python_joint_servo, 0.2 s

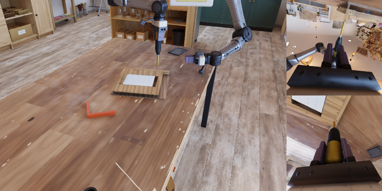R joints 76 46 -89 113 -103 86 -55, 472 -197 248, 1 0 -100, -85 -53 -1, 36. L joints 21 23 -51 84 125 -47 81, 429 -15 105, 0 -100 -6, 100 0 0, 13. Torso joints 418. Base. Camera 1817 -129 650, -85 -10 -51, -12 99 0
right.servo_j([1.335, 0.803, -1.547, 1.965, -1.791, 1.505, -0.964])
right.gripper.move(0.036)
left.servo_j([0.365, 0.407, -0.891, 1.462, 2.184, -0.828, 1.406])
left.gripper.move(0.013)
torso.move(0.418)
base.move(0.000, 0.000, 0.000)

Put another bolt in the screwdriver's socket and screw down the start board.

right.servo_j([1.337, 0.804, -1.545, 1.965, -1.789, 1.507, -0.965])
right.gripper.move(0.000)
left.servo_j([0.365, 0.406, -0.891, 1.461, 2.185, -0.828, 1.406])
